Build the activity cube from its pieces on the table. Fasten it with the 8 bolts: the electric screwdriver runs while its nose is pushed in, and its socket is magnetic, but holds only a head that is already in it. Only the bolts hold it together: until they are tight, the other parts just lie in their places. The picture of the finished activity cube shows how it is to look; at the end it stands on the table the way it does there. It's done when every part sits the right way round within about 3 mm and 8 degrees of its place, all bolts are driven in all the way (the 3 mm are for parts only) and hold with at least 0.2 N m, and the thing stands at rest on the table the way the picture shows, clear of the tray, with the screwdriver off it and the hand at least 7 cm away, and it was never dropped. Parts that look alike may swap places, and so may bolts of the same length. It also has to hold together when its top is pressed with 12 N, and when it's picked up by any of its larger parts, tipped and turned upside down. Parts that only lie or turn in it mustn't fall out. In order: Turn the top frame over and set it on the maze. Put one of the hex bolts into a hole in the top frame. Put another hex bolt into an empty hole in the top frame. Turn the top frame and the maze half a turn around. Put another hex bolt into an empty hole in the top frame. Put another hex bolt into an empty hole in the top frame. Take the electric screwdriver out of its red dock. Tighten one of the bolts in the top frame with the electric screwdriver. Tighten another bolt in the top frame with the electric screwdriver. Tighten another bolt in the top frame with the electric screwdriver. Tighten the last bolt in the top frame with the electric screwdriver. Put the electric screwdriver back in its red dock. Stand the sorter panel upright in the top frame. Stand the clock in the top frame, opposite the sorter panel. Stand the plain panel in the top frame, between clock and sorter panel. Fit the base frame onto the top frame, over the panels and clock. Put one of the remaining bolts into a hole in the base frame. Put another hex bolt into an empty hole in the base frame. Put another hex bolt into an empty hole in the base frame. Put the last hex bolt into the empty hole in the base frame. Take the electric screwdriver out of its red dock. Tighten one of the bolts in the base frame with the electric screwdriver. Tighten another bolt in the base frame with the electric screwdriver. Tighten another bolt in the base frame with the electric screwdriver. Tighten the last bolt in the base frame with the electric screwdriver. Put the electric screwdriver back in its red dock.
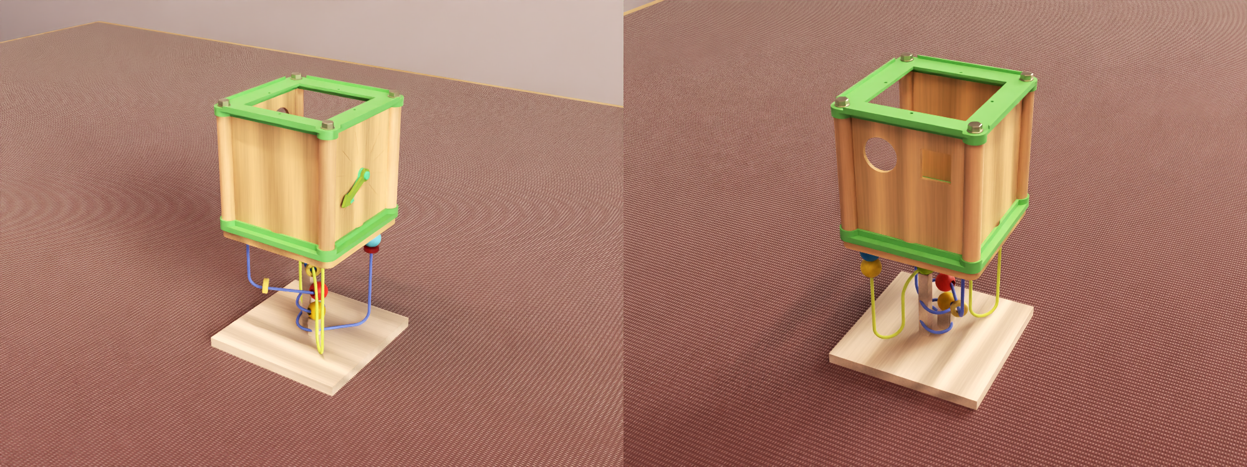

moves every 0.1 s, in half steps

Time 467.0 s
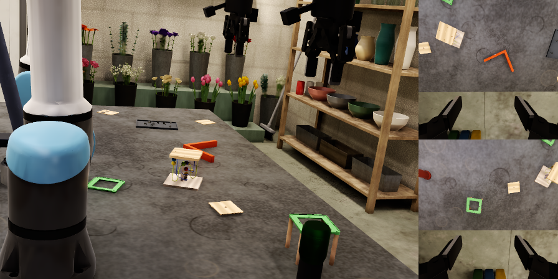C515 R557530482500600500471500596085 L520533601500600501471499596085

hold
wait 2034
R501504497
R501514493
R501530486500502500500
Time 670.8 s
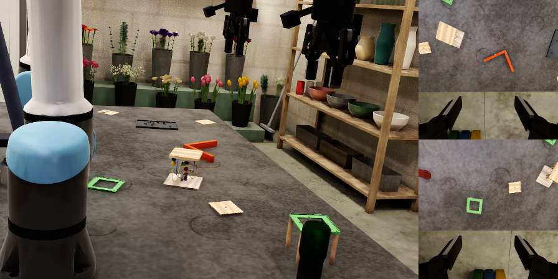C515 R557532481500600500471500596085 L520533601500600501471499596085

R504552478500506500500
R507572471500506500500
R507588467500506500500
R506594465499508498500
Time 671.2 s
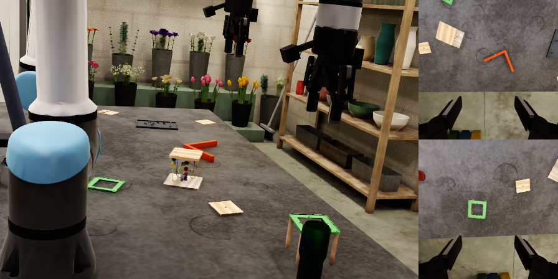C515 R558548475499600500475500597085 L520533601500600501471499596085

R506598465499508498500
R507598467499508498500
R505598468500508500500
R503594469499506498500
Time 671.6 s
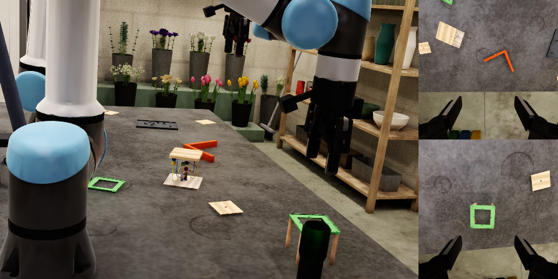C515 R560570467499600500481500598085 L520533601500600501471499596085

R504588473499506498500
R503580480
R501568488499502498500
R499552494
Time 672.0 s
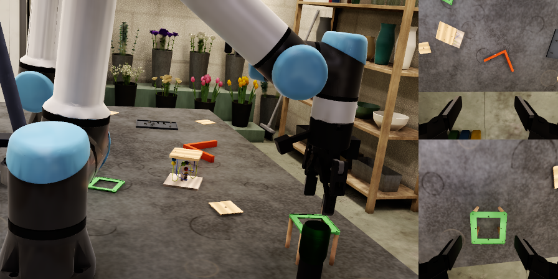C515 R560586464499600500484500599085 L520533601500600501471499596085

R499534498
R500520500
R501510502
hold
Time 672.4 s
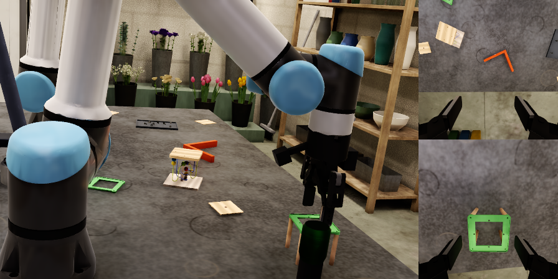C515 R560590464500600499484501599085 L520533601500600501471499596085

hold
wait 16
R500502500
R498504501
R498508501
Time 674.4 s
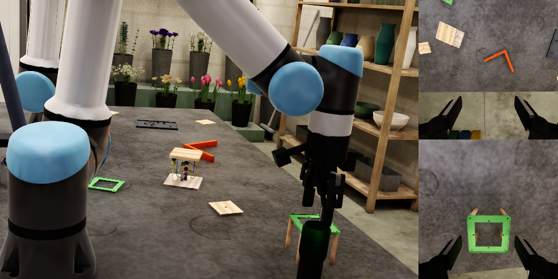C515 R560590464500600499484501599085 L520533601500600501471499596085

R500514500500502500500
R500518500
R501518502
R501516502502500499500
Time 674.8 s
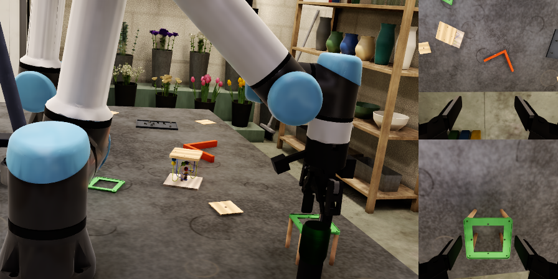C515 R560594464500600500485500599085 L520533601500600501471499596085

R500512500
R500506500
R500502500
hold
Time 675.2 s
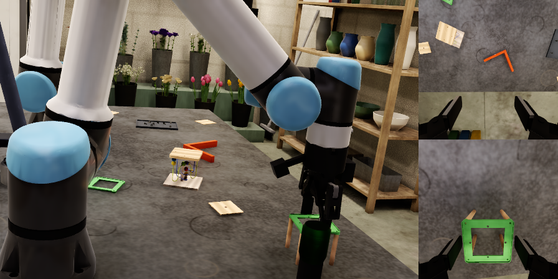C515 R560595464500600500485500599085 L520533601500600501471499596085

R500500500500500500460
R500500500500500500460
R500500500500500500460
R500502500500500500490
R500502500500500500490
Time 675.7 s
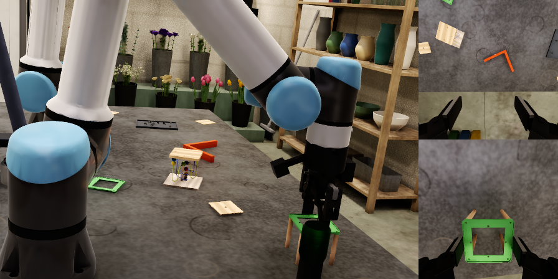C515 R560595464500600500485500599074 L520533601500600501471499596085

R500502500500500500490
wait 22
R500496500 L499500498498502496500
R500486500 L497500495494506494500
R501472502 L494500489489512488500
R500458504502498504500 L493502483485516481500
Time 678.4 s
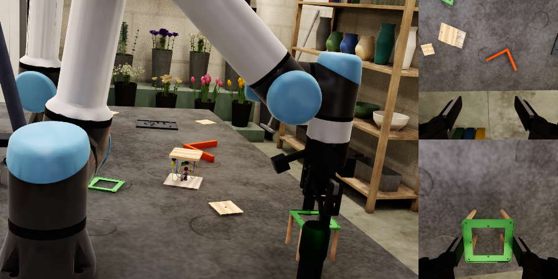C515 R560592464500600500485500599074 L520533599504600496476505597085

R496448518507496508500 L491498480481520474500
R488444536512492514500 L489498476478524468500
R479442557520488521500 L489500476477526465500
R472444574530484529500 L489502476478524464500
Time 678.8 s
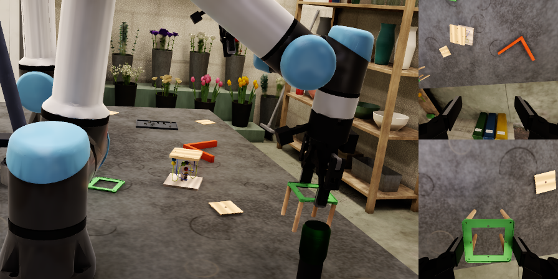C515 R557580471491599509479490597074 L518533594523595479495523597085

R467446586536480533500 L488502477481522465500
R464448594539480534500 L488502477482522462500
R464448597540482533500 L488502477484522461500
R462450598543482534500 L488502477485522460500
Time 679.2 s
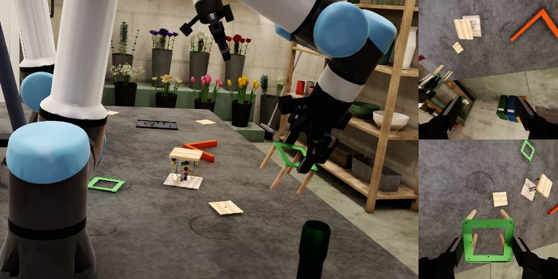C515 R550569491467589530472460587074 L515534590542582462519533592085

R461452596545482533500 L489504476484520458500
R464454594546484530500 L489504476484518458500
R467458595546486530500 L489504476486518457500
R467460599547488529500 L489504476488516457500
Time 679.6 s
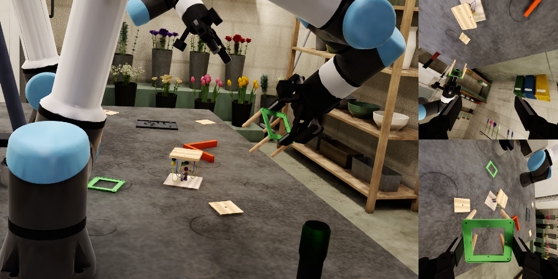C515 R542559511446567550474430566074 L513534584558562447542532585085

R465464603549488528500 L490508478488514457500
R464464601548490526500 L490506478490514456500
R463466600548492526500 L490506478490512456500
R463468600550494525500 L490506481490510456500
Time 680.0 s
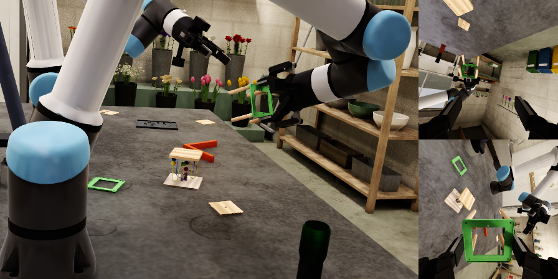C515 R536552531433541562482410540074 L511535580568540439557523579085

R467474595547496524500 L490506481490508456500
R472478590545498524500 L490506478489508454500
R478484569535498518500 L497506474492508459500
R486490546523500513500 L506506474494506467500
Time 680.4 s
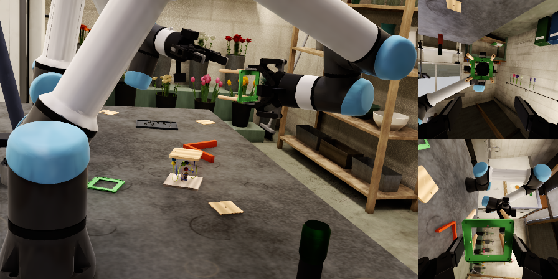C515 R528545552427507568497400507074 L508536575574511434566505575085

R494496526514500509500 L517504473492504477500
L525504471493502488500
L525502475496502493500
R500500500 L521502484
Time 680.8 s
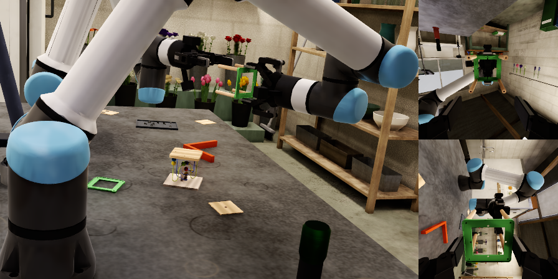C515 R527545555427500568500400501074 L512536569574501433567500574085

L514500492
hold
hold
hold
hold
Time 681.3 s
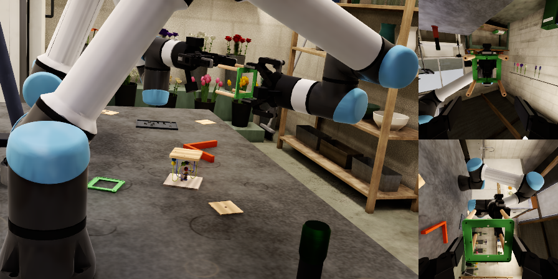C515 R527545555427500568500400501074 L514536568574500432568500574085

L500500500
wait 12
L503502496
L506504490
L509504484
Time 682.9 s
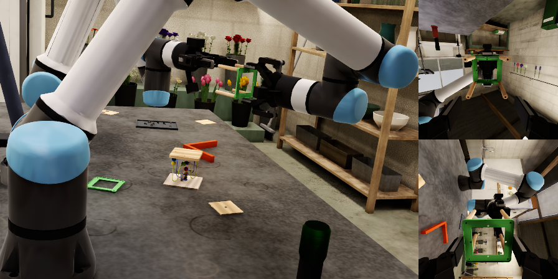C515 R527545555427500568500400501074 L515537567574500432568500574085

L514502479
L518500479
L518500483
L514502488
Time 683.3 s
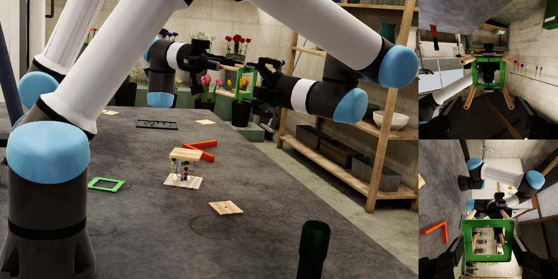C515 R527545555427500568500400501074 L519537563574500432568500574085

L510500493
L503500496500502500500
hold
hold
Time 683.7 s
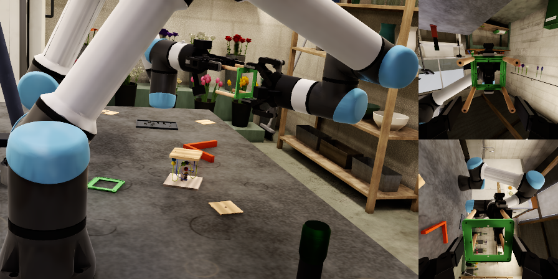C515 R527545555427500568500400501074 L519537562573500432568500573085

L500500500500500500460
L500500500500500500460
L500500500500500500460
L500500500500500500490
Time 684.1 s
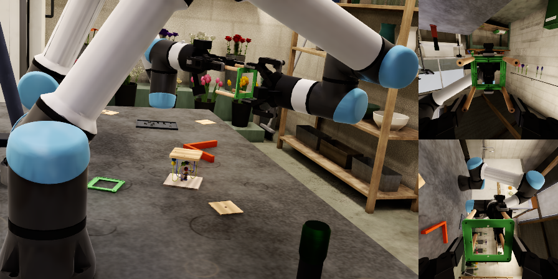C515 R527545555427500568500400501074 L519537562573500432568500573072

L500500500500500500490
L500500500500500500490
R500500500
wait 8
R500500500500500500514
hold
hold
hold
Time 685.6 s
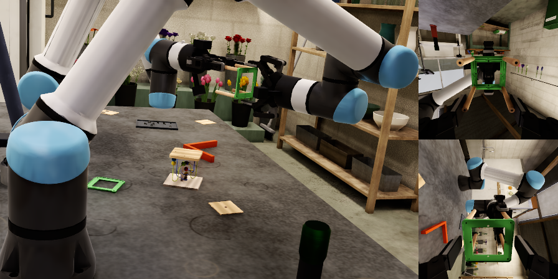C515 R527545555427500568500400501085 L519537562573500432568500573072

hold
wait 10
R504500495
R511498492
R519498485 L494502501504500503500
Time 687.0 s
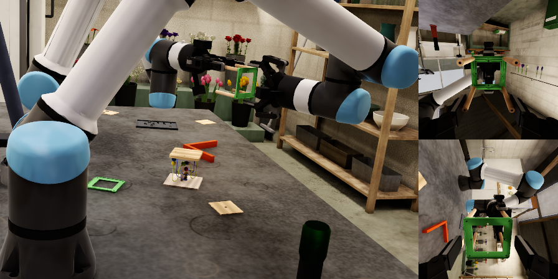C515 R529545554427500568500400501085 L519537562573500432568500573072

R525500480 L486504503508500502500
R528500476 L480508497519500506500
R528500476 L479514486533500510500
R522498481 L480522475547502516500
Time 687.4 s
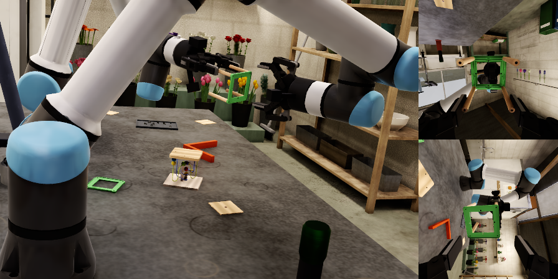C515 R535545549427500568500400501085 L515540560572515432569490572072

R514498488 L477528465559506521500
R506498494 L475530461564510522500
L472532461565512524500
L473532462563516525500
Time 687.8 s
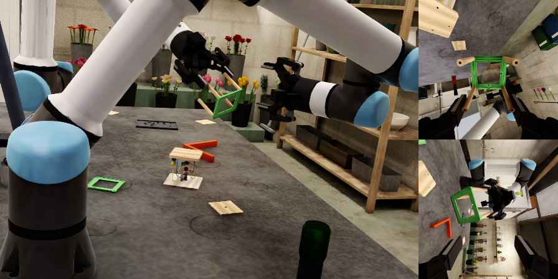C515 R536544547427500568500400501085 L510547552561554442578472556072

R500502500 L474530464562518526500
L475530466560522527500
R500500500 L475532466556524529500
L475534466555526530500
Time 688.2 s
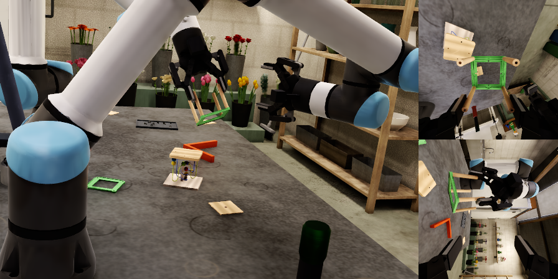C515 R536544547426500568500400501085 L505554545539585463591470528072

L476532468551528532500
L478532468548530533500
L478534468543532534500
L481540474537528530500
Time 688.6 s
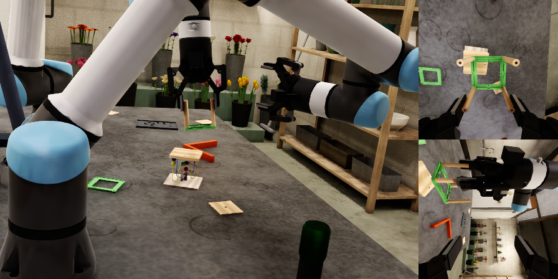C515 R536544547426500568500400501085 L500561538512599490599488498072

L484542479528522526500
L491542487517512518500
L496540493507506510500
L501532497502502504500
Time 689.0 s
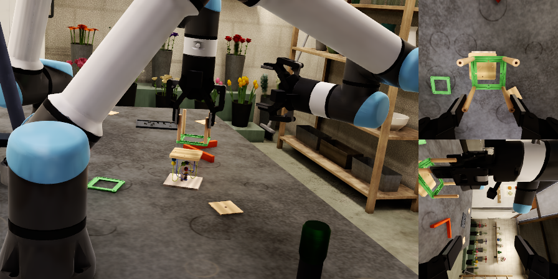C515 R536544547427500568500400501085 L498570536500600501599500489072

L502522499
L500510500
hold
hold
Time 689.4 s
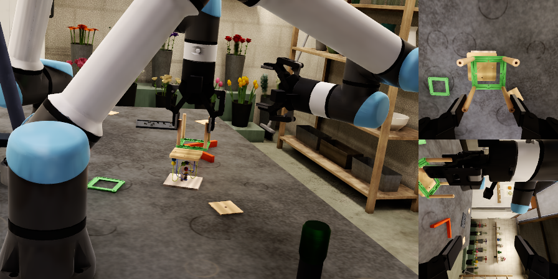C515 R536544547427500568500400501085 L498572536500600501599500489072

hold
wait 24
L496506502503502501500
L493514504504502503500
L488520507505502504500
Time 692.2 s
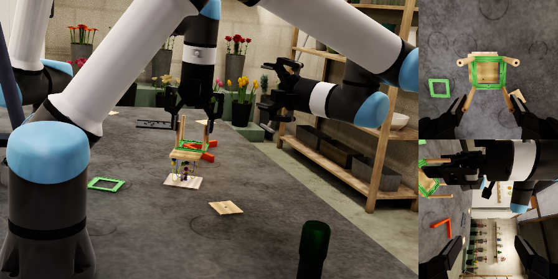C515 R536544547427500568500400501085 L498574536499600502599502488072

L486520508504500507500
L489518506504500507500
L493514504
L498508501
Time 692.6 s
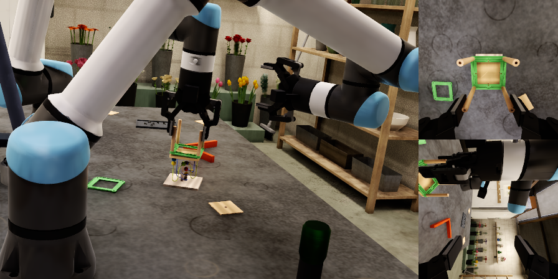C515 R536544547427500568500400501085 L495578537495600505599506488072

L500506500
L500504500
L498502501
hold
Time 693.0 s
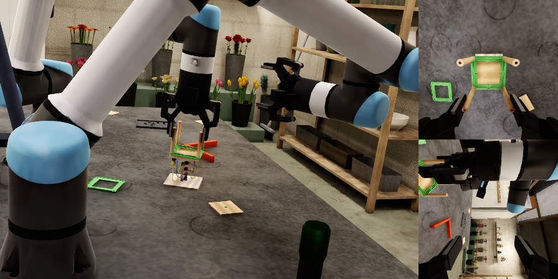C515 R536544547427500568500400501085 L495578537495600504599505488072

L496500502
L497500504
hold
L499502503
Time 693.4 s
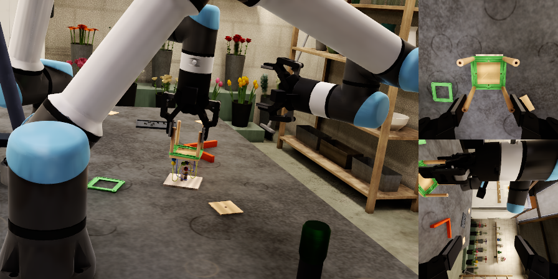C515 R536544547427500568500400501085 L495578538495600504599505488072

L497502504499500498500
L497504504496500497500
L496504502496500497500
L496504502496500497500
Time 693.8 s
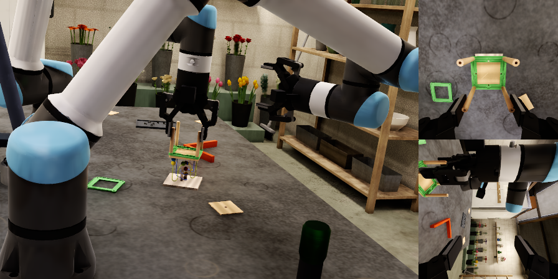C515 R536544547427500568500400501085 L494578538497600502599503487072

L496504502495500496500
L498506501
hold
hold
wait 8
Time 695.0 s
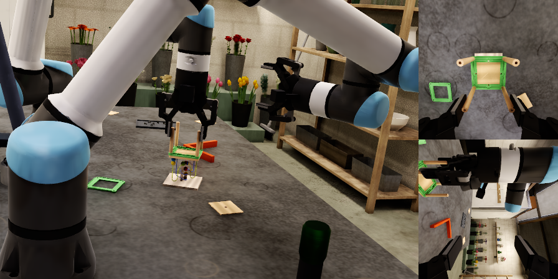C515 R536544547427500568500400501085 L494578539498600500599501487072

hold
hold
hold
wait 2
L500504500500498500500
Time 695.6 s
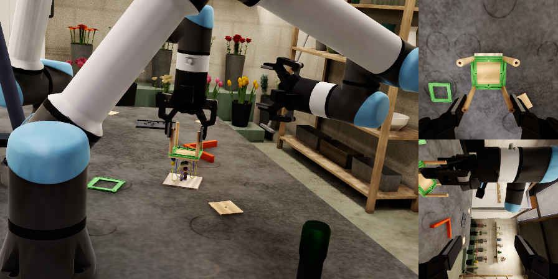C515 R536544547427500568500400501085 L494579538499600500599501488072

L500506500500496500500
L500506500500500500500
L498506501500506500500
hold
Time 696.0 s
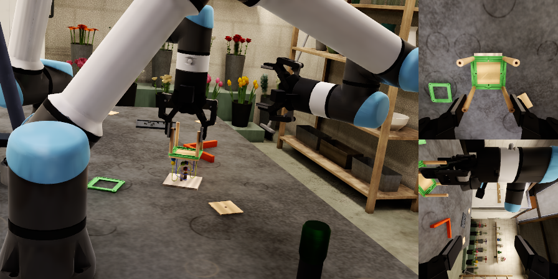C515 R536544547427500568500400501085 L494579538499600500599501486072

L500506500500500500500
L500506500500498500500
hold
hold
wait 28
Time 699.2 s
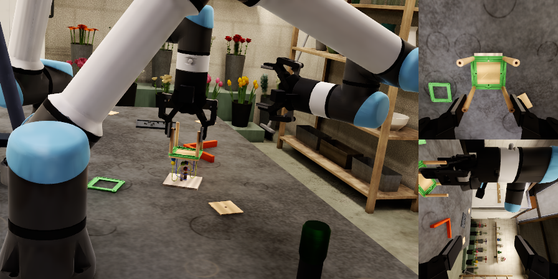C515 R536544547427500568500400501085 L494579538499600500599501487072

L502506499500492500500
L506506499500474500500
L509506500500466500500
hold
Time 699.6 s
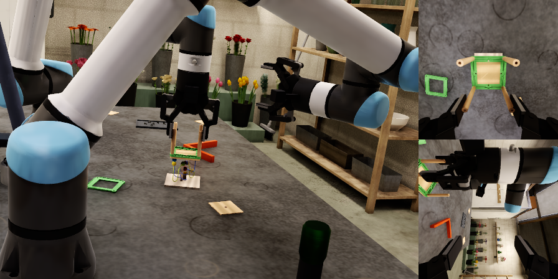C515 R536544547427500568500400501085 L495579538499600500600501503072

L503506501500492500500
hold
hold
hold
L500506500502498499514
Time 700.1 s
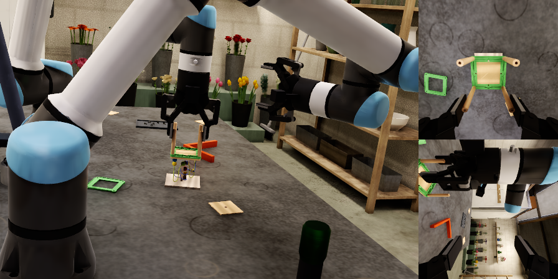C515 R536544547427500568500400501085 L496579538499600500600501504072

hold
L500506500
hold
hold
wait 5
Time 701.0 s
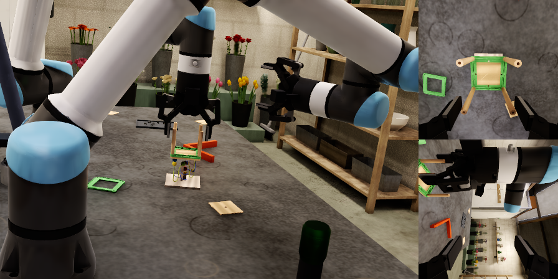C515 R536544547427500568500400501085 L496580538499600500600501505085

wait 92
L500494500
L501484502
L501468502
L499454503
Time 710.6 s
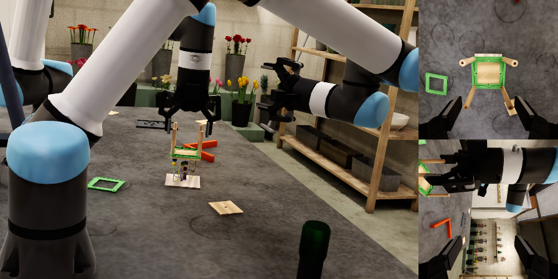C515 R536544547427500568500400501085 L496577539499600500600501505085

L496448514500492500500
L494450531500482500494
L493458554501470502500
L492468575501458502492
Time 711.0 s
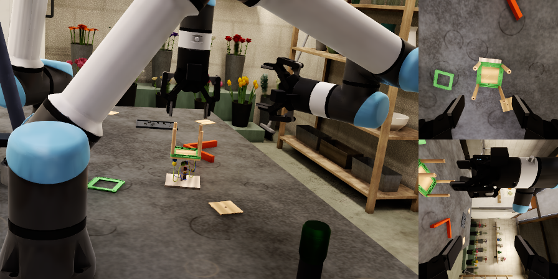C515 R536544547427500568500400501085 L495566545499600500598501518080

L489482593501448502500
L487492602501444502495
L485498608501440502500
L486500605503442501495
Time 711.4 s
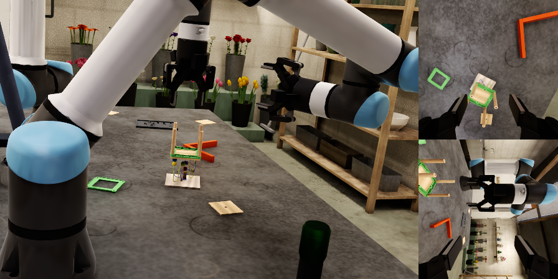C515 R536544547427500568500400501085 L492563566499600499583501556071

L485502608503440501500
L482504605503440501495
L482508605503440501500
L485510603503442501495
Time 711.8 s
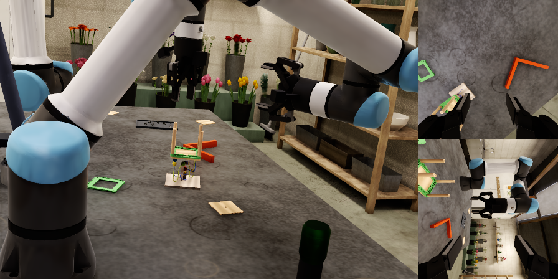C515 R536544547427500568500400501085 L488564589499600499550501586062

L488512604503440501500
L488512604503440501495
L488516604503442501500
L488518604503442501495
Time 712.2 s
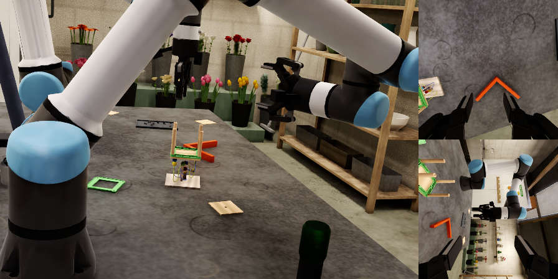C515 R536544547427500568500400501085 L486567612499600499508501600053

L487522602504442503500
L486524605503440501495
L486526605503440501500
L485526606503440501495
